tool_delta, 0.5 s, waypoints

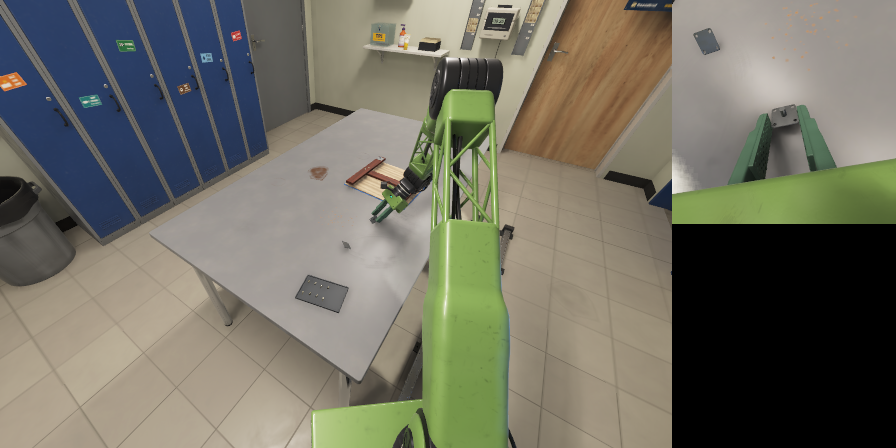R 162 732 849, -65 74 -19, -29 0 96, 33. Base. Head -5 42. Camera 748, 0 67 74, 100 0 0

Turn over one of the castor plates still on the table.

R489501501500480500498 B500500500 E501500
